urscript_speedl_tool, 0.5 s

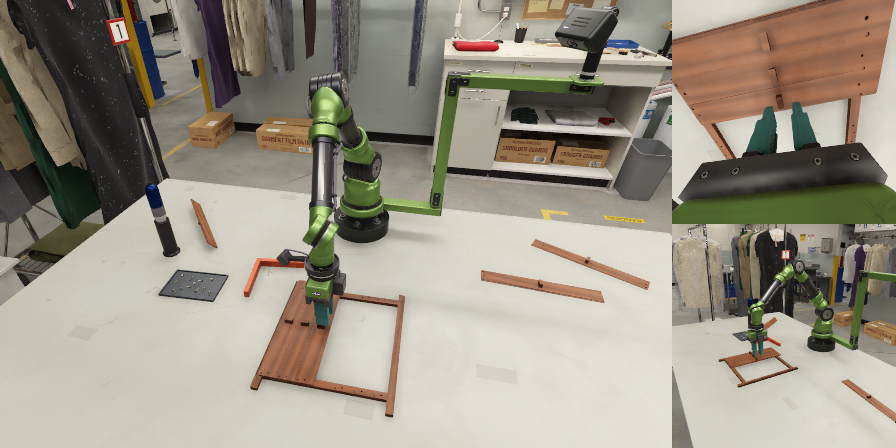R -36 639 591, 0 100 0, 23 0 97, 24. Camera 691, -1 56 83, 100 2 0

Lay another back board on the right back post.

speedl(in_tool([-0.192, 0.088, -0.022, 0.01, 0.00, 0.65]), a=5)
rq_move(178)
